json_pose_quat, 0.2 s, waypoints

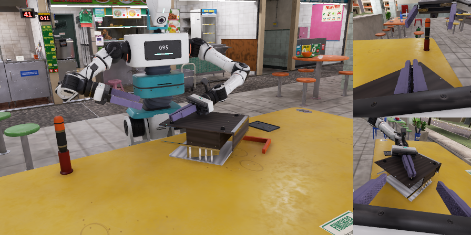R 486 -247 239, 20 91 -35, 98 -21 0, 128. L 519 -111 164, 16 -96 -24, -98 -19 9, 6. Base. Camera 1559 -531 500, -88 37 -29, 40 92 -4
{"right": {"position": [0.486, -0.247, 0.239], "rotation": [0.355, -0.640, -0.517, -0.444], "gripper": 0.128}, "left": {"position": [0.519, -0.111, 0.164], "rotation": [0.420, 0.626, -0.478, 0.451], "gripper": 0.006}, "base": [0.000, 0.000, 0.000]}

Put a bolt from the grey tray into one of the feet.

{"right": {"position": [0.486, -0.247, 0.238], "rotation": [0.358, -0.639, -0.518, -0.442]}, "left": {"position": [0.520, -0.112, 0.164], "rotation": [0.422, 0.625, -0.480, 0.449], "gripper": 0.000}, "base": [0.001, 0.000, 0.000]}
